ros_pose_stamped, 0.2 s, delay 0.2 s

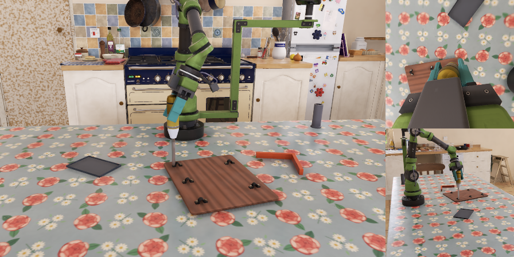R 344 -63 180, 13 -43 -90, -97 -22 -3, 41. Camera 1259 -83 433, -95 9 -31, 9 100 1
pose: {position: {x: 0.3440, y: -0.0630, z: 0.1796}, orientation: {x: 0.759, y: -0.610, z: 0.189, w: 0.129}}
gripper: {position: 0.0409}

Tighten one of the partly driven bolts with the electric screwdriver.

pose: {position: {x: 0.3443, y: -0.0630, z: 0.1751}, orientation: {x: 0.759, y: -0.610, z: 0.188, w: 0.129}}
gripper: {position: 0.0014}
